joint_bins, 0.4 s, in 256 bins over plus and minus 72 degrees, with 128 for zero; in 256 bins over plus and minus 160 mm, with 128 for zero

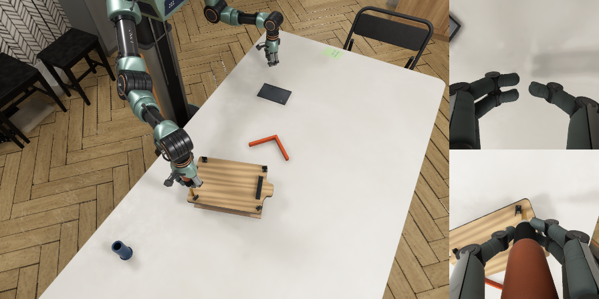R joints 39 42 55 32 -102 157, 521 -589 200, -3 1 -100, -100 0 3, 18, tips 0 -19 145, 12 16 146, -12 18 146. L joints 1 3 100 3 -101 -40, 423 254 45, 0 1 -100, -76 66 1, 11, tips 0 14 130, 12 -14 131, -12 -14 131. Torso joints 780. Base. Camera 905 -901 1088, -32 45 -83, 86 52 -5

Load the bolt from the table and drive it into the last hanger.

127 128 129 128 129 107 7 128 128 128 128 128 128 128 128 128 128 128 128 128 128 128 22 128 128 128 128 128 128 128 128 128 128 128 128 128
